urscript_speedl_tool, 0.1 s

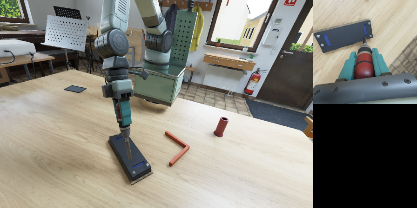R -70 274 368, 22 92 -31, 53 -38 -75, 35. Camera 458, 6 49 87, 99 -12 0

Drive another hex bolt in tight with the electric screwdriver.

speedl(in_tool([0.033, -0.147, -0.076, 0.63, 0.01, 0.00]), a=5)
rq_move(188)
